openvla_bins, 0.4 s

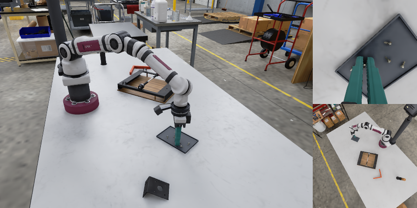R 83 149 835, -1 86 52, -1 -52 86, 6. Camera 575, 1 -86 -52

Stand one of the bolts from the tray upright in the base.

125 102 139 142 138 142 17
